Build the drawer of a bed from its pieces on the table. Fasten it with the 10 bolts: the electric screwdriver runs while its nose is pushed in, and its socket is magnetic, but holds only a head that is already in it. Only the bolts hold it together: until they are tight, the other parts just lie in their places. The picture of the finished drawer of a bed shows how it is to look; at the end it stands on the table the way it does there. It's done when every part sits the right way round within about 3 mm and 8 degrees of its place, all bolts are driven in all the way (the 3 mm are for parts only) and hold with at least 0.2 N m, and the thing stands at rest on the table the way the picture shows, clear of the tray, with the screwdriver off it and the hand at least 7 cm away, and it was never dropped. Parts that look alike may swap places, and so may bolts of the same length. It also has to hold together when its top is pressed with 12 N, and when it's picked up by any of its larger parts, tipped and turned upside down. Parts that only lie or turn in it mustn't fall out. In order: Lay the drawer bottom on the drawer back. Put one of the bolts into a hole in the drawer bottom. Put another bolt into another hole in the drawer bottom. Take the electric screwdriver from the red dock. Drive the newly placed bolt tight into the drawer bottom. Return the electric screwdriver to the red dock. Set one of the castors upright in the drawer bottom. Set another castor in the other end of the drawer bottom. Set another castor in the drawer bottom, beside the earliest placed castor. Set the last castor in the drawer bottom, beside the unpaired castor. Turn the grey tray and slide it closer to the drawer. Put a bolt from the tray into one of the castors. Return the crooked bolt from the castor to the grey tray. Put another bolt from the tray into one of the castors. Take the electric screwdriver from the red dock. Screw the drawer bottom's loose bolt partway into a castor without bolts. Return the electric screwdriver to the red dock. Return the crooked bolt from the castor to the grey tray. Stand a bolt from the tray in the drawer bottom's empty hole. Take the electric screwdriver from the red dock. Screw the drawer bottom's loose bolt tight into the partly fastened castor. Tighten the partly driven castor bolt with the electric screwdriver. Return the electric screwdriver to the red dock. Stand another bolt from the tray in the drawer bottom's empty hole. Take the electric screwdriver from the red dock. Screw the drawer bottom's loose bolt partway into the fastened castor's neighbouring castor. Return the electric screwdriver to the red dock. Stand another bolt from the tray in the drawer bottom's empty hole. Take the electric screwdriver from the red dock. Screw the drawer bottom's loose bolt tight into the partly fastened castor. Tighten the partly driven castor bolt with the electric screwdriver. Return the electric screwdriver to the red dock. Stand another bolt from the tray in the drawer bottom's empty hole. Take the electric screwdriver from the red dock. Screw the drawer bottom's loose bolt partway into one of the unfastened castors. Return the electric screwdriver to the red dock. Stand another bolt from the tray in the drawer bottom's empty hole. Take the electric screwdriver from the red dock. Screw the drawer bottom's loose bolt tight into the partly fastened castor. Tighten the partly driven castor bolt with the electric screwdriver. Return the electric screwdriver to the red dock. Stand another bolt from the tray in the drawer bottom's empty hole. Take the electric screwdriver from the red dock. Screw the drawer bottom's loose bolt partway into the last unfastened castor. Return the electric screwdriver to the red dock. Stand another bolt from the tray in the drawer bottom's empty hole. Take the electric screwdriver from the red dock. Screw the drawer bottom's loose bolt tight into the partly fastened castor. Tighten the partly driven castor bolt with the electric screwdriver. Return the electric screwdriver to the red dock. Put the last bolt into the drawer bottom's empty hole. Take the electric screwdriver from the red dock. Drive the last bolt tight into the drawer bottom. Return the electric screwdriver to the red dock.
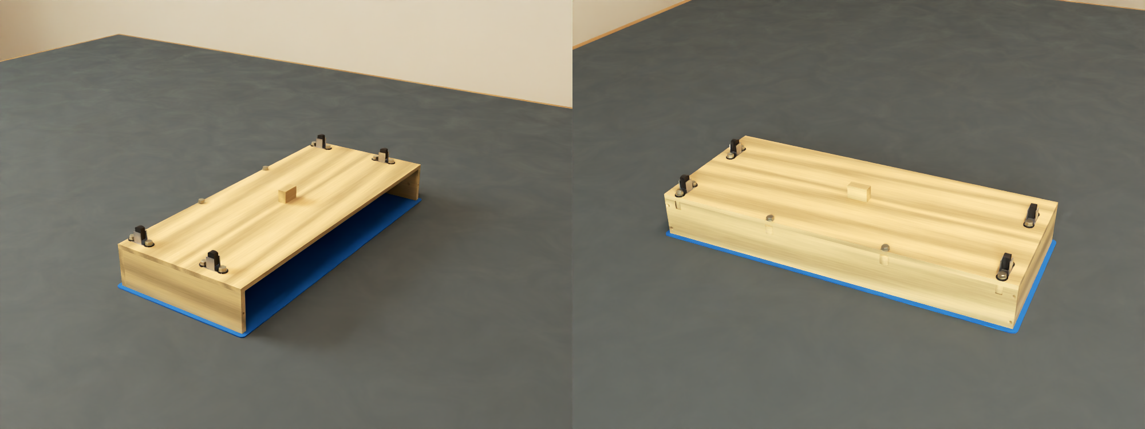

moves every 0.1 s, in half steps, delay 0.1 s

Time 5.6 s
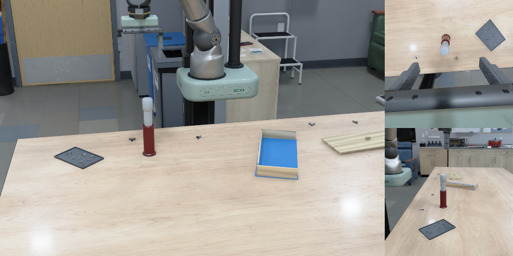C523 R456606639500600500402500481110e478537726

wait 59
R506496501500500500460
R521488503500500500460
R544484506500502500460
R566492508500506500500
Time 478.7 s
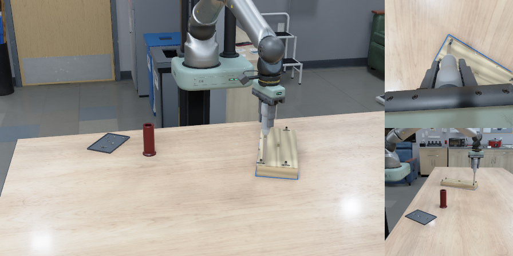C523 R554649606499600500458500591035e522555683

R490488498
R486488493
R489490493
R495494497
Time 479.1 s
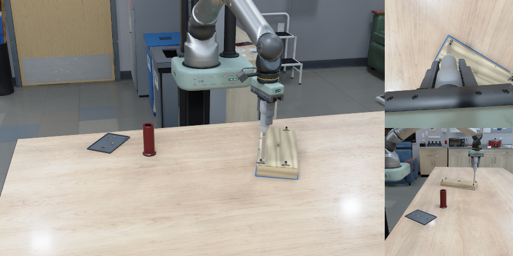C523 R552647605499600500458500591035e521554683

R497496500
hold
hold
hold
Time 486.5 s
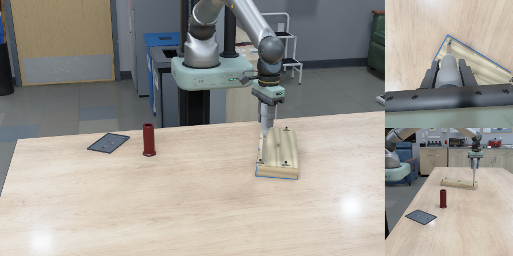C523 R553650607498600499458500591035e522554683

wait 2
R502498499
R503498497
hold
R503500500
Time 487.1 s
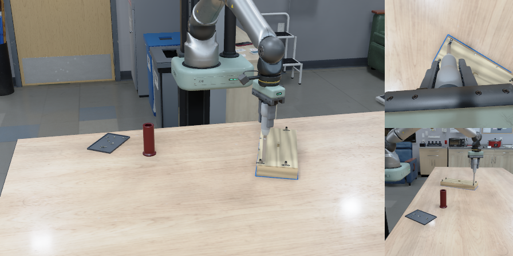C523 R554650606498600499458500591035e522555683

hold
R502500499500506500500
R502500499500520500500
R500500500500536500500
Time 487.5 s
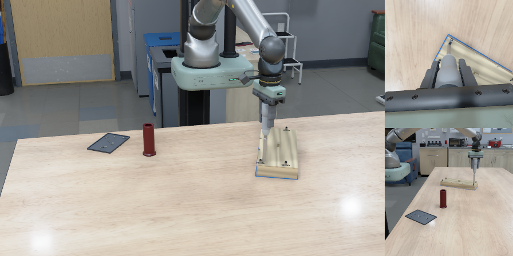C523 R554650606498600500461500592035e523555683

R500500500500556500500
R500500500500572500500
R500500500500580500500
R501500502497580500500e514500504
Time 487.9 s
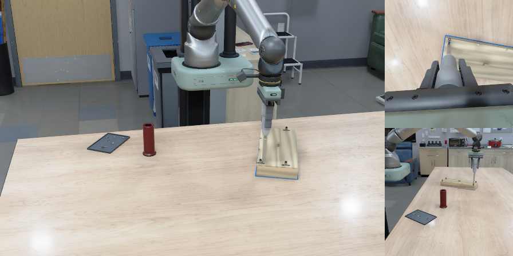C523 R554650606498600501507499600035e527555684

R501502502498568501500
R500502500500548500500
R500500497499524498500
hold
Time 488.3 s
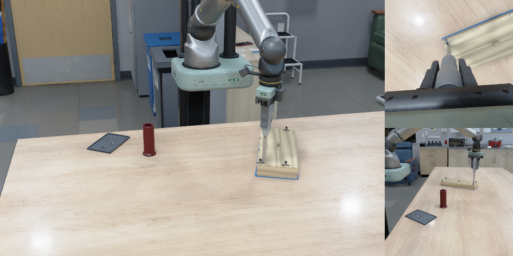C523 R554651606497600502549499587035e529555684

hold
hold
R502500499499500498500
hold
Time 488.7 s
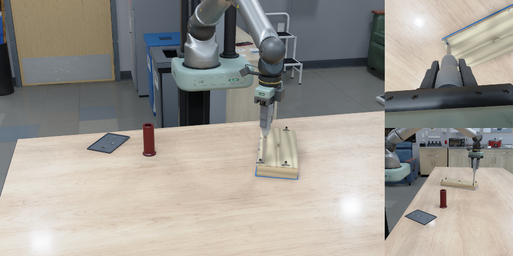C523 R554651606498600502550500587035e529555684

hold
R502498499
R502496499
R500492500
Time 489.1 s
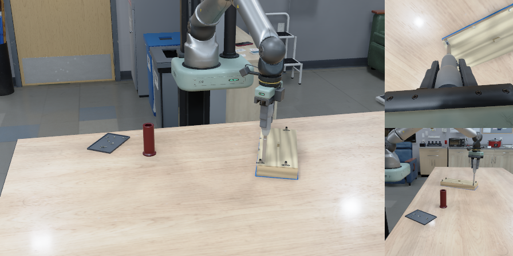C523 R554650606498600502550500586035e529555684

R501490502
R500486503
R494486505
R489488506
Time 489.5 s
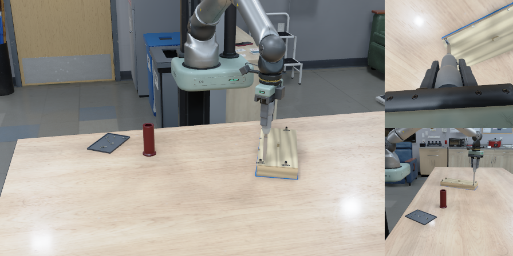C523 R554648607498600501550500587035e529553686

R489490506
R493492504
hold
R498498501
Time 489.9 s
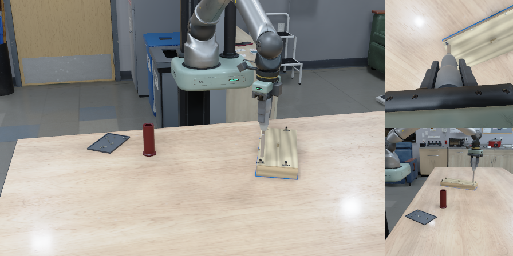C523 R552647608498600501550500587035e528552686

hold
hold
hold
hold
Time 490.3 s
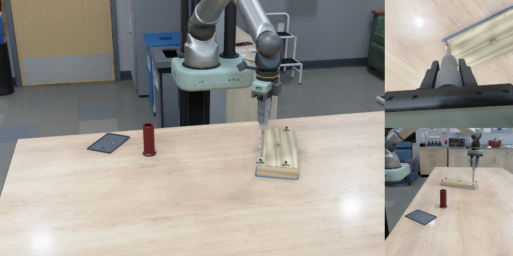C523 R552647608498600501550500587035e528552687

hold
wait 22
R503498500
R508498501
R510496502
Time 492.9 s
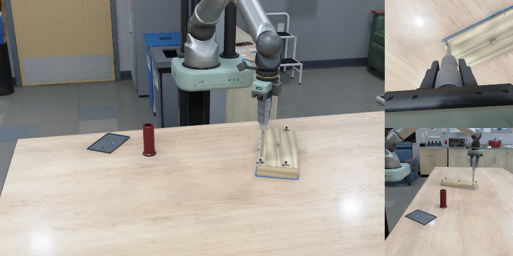C523 R552647608498600501550500586035e528552687

hold
hold
R502500499
hold
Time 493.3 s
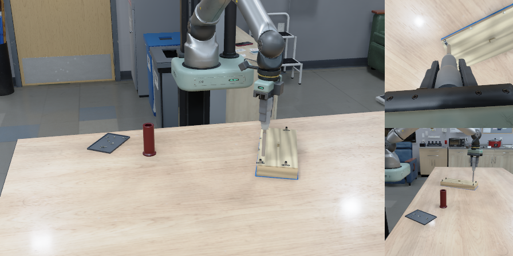C523 R553646608498600501550500586035e529552687

hold
hold
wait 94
R500496500500496500500
R499490498500490500500
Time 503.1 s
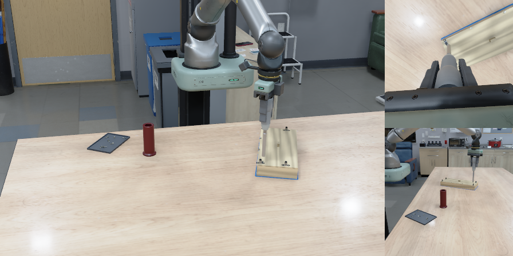C523 R553646608498600501549500587035e529552687

R499488498500484500500
R500492497502476499500
R499498496502470499500
R498500494503466500500
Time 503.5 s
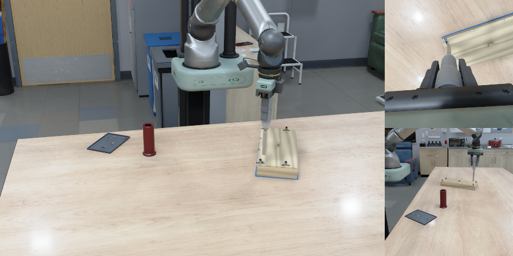C523 R553645607498600502533499594035e527552686

R501498494503466500500
R501498494502466499500
R501498494502464499500
R501498494502464499500
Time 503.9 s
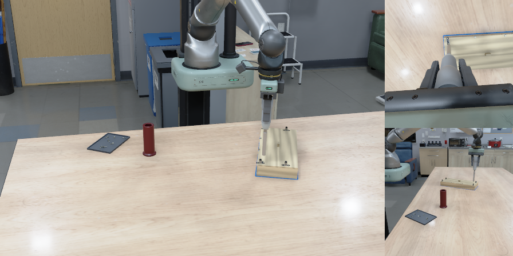C523 R553645606498600503506497600035e526554684

R501498494503466500500
R502496496503466500500
R503498495503466500500
R503498495500464500500
